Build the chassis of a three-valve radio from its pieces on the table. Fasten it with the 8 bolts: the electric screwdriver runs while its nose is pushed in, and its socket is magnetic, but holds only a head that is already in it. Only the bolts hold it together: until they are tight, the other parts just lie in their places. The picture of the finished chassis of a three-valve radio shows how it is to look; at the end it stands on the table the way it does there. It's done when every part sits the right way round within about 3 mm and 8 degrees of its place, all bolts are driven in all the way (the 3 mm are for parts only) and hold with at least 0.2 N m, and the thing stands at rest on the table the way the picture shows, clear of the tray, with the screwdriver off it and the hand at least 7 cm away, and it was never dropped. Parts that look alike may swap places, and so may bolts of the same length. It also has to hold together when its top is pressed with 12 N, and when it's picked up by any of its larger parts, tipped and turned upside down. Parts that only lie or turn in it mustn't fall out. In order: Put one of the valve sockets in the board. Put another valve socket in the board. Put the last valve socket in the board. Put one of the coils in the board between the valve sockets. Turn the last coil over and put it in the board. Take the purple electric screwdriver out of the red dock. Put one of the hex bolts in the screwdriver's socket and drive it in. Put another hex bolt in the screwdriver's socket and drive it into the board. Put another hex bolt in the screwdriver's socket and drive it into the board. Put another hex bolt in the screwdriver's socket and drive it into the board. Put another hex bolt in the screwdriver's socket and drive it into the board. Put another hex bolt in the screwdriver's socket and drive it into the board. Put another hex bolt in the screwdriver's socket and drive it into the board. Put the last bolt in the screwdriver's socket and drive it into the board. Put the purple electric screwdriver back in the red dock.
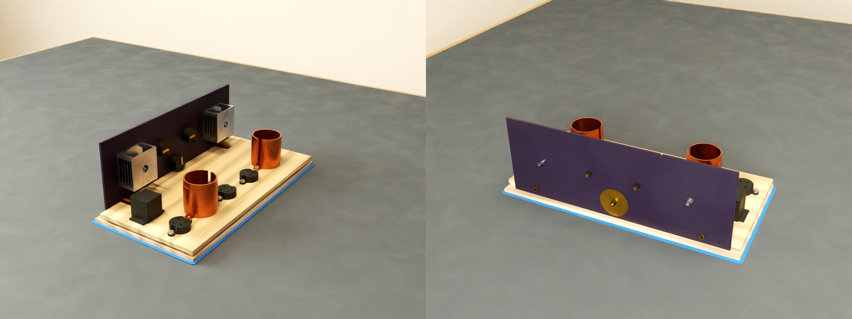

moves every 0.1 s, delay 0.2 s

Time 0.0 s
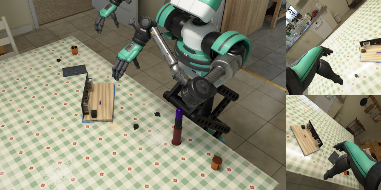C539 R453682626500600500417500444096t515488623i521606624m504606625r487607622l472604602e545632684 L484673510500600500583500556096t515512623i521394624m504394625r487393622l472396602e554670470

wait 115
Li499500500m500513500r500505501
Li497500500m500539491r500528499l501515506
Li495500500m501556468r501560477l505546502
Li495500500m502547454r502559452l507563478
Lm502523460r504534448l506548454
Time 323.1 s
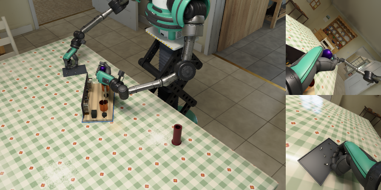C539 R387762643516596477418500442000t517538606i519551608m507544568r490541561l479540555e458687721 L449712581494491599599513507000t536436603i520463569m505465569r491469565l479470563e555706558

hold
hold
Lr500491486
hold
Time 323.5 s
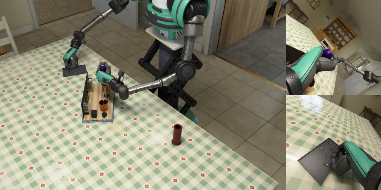C539 R387762643516596477418500442000t517538606i519551608m507544568r490541561l479540555e458687721 L449712581494491599599513507000t536436603i520463569m505465569r491469565l479470563e555706558

Rt501502499 Lm500492489
Li501491487
hold
Lr499491486
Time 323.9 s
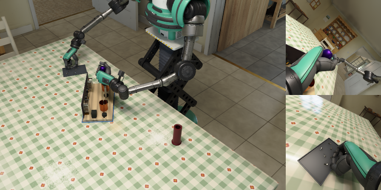C539 R387762643516596477418500442000t518538606i519551608m507544568r490541561l479540555e458687721 L449712581494491599599513507000t536436603i520463569m505465569r491469565l479470563e555706558

hold
hold
hold
R501497499500499500500 L500496500
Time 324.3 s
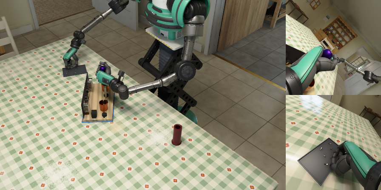C539 R387762643516596477418500442000t518538606i519551608m507544568r490541561l479540555e458687721 L449712581494491599599513507000t536436603i520463569m505465569r491469565l479470563e555706558

R504489497499497499500 L500488500
R510484491498492497500 L500475500
R521487482497483493500 L501462501m501492488
R531493473495475489500 L502454502499501501500
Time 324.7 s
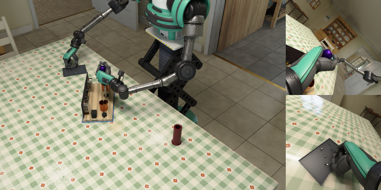C539 R388759642518596477420500440000t518538606i519551608m507544568r490541561l479540555e458685722 L449709580494491599599513507000t536436603i520463569m505465569r491469565l479470563e555705557

R535496469494471487500 L502451503498502502500
R536496468493469487500 L506463509496506506500
R536496468493470488500 L513494520492513512500e490497498
R536496469494471488500 L518522529488518517500m500492489
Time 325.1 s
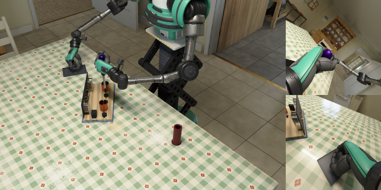C539 R402756631540590481447506415000t518538606i519551608m507544568r490541561l479540555e454689712 L450691582496493600599515505000t536436603i520463569m506465569r491469565l479470563e557703552

R533497472495474489500 L520534532487520519500
R528497475495477491500 L520535533487520520500
R524498479496481492500 L521536534487520520500r499491487
R520499483497485493500 L521536534487520520500m499492489
